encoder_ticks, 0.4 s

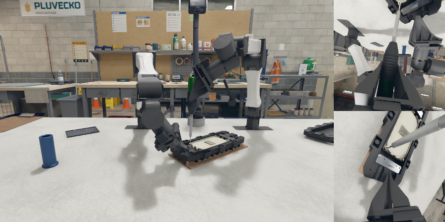R joints 12 39 77 61 55 23, 430 -105 54, -7 58 -81, 19 81 56, 2. L joints 38 20 74 48 43 -46, 363 -68 211, -12 -84 -53, 98 -17 4, 35. Camera 1019 -143 312, -97 -3 -22, -3 100 0
2185,2486,2927,2739,2668,2310,2,2480,2275,2887,2598,2534,1523,35

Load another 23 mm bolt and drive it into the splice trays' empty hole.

2185,2486,2927,2739,2668,2310,2,2480,2281,2887,2598,2533,1523,25
